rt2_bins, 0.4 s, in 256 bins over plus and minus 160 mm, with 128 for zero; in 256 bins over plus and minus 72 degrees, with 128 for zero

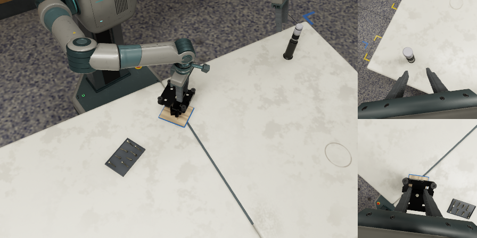R 632 13 908, 0 0 -100, 50 -87 0, 39. L 604 591 949, 28 3 -96, 38 -92 8, 60. Base. Camera 1322 -527 2128, -42 32 -85, 59 81 1

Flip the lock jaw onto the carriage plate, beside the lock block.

0 128 128 128 128 128 128 204 138 141 119 132 127 127 135 128 128 128
